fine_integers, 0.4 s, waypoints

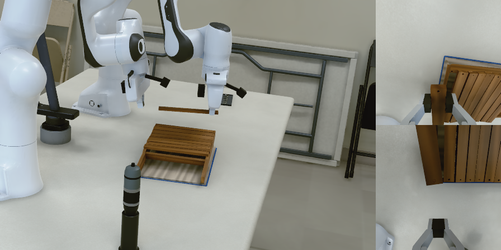R 253 113 131, 20 2 -98, 11 -99 0, 0. L 485 167 131, 0 1 -100, 25 -97 -1, 20. Camera 830 -1692 751, -21 92 -34, 97 25 8
25330,11309,13142,-31074,-1668,-3205,0,48466,16739,13109,-31095,-3976,13,1954

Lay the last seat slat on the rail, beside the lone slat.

25329,11308,13140,-31070,-1659,-3202,0,48490,14949,10479,-31282,-2748,-27,0
